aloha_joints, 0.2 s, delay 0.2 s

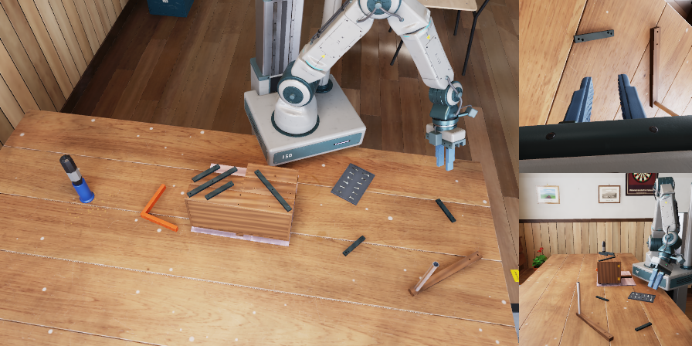R joints -51 23 4 121 -57 29 10, 409 349 934, 49 3 -87, 87 7 49, 28. Torso joints 502. Base. Camera 996 -430 1937, -57 19 -80, 30 95 0
[-0.896, 0.393, 0.071, 2.118, -0.994, 0.501, 0.168, 0.25, 0.502, 0.000, 0.000, 0.000]

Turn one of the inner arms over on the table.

[-0.982, 0.495, 0.006, 2.131, -1.338, 0.493, 0.092, 0.25, 0.502, 0.000, 0.000, 0.000]
